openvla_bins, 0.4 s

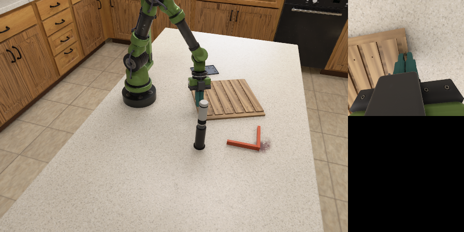R 118 -58 1171, 3 92 39, -99 8 -11, 6. Camera 772, 1 -75 -66

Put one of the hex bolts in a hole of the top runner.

128 132 130 127 129 128 0
